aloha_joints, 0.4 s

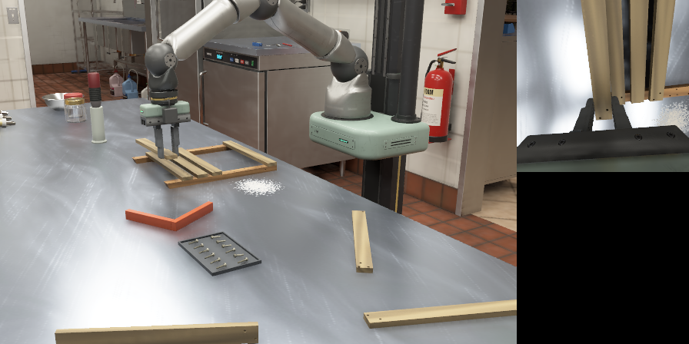R joints -2 54 16 64 -10 62 -72, 694 131 80, 0 6 -100, -100 3 0, 26. Torso joints 451. Base. Camera 1177 1420 455, -47 -83 -30, -87 50 0
[-0.032, 0.950, 0.278, 1.119, -0.182, 1.090, -1.258, 0.24, 0.451, 0.000, 0.000, 0.000]

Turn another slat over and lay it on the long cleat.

[-0.095, 1.034, 0.241, 1.043, -0.233, 1.094, -1.236, 0.15, 0.451, 0.000, 0.000, 0.000]
